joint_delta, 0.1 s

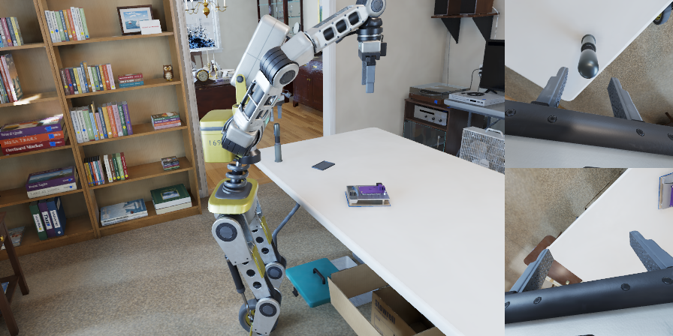R joints 149 23 -128 55 -42 115 -156, 442 -232 1367, 0 0 -100, 0 100 0, 110. L joints 57 121 -85 61 -63 78 -95, 56 747 1023, 0 0 -100, -54 -84 0, 58. Torso joints 454. Base. Camera 316 -1383 1580, -18 91 -37, 98 16 -8

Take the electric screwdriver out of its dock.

R500498500496500502499500 L519489464503500474503500 T499 B500500500
